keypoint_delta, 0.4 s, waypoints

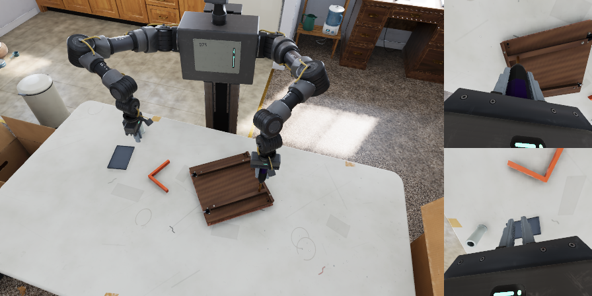R -379 999 905, 0 100 0, -12 0 -99, 14. L 177 976 684, 1 100 0, -99 0 11, 33. Base. Camera 1166, 1 76 65, 100 -1 0

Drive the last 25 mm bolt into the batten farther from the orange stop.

R500500499501500501501500501 L501505501532500495467500502 B500500500
